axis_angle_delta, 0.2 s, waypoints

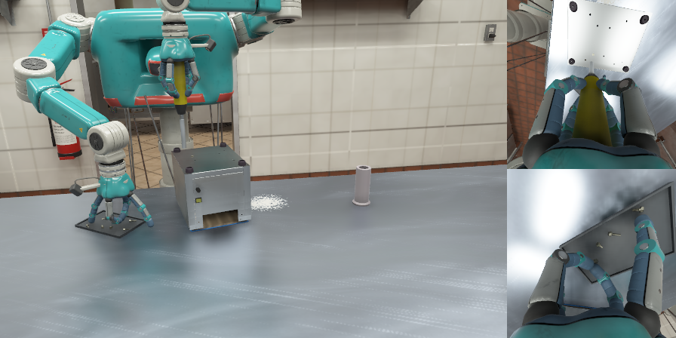R 514 -120 780, -1 0 -100, -95 32 0, 0, tips 0 -5 111, 77 0 121, 0 6 111, -79 0 120. L 439 47 1079, -1 0 -100, 43 90 0, 25, tips 0 19 122, 19 0 123, 0 -20 122, -19 0 123. Base. Camera 1456 86 1229, -93 13 -33, 14 99 -2

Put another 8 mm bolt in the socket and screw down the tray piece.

right position: 0.0 0.0 0.0; thumb: 0.0 0.8 -0.6; index: -0.2 0.0 0.0; middle: 0.0 -1.2 -1.0; ring: 0.3 0.0 0.1
left position: 0.0 0.0 0.1; gripper: 1.0; thumb: 0.0 -2.5 -1.7; index: -3.8 -0.5 -2.8; middle: -0.2 3.9 -3.2; ring: 3.9 -0.5 -3.1
base: 0.0 0.0 0.0
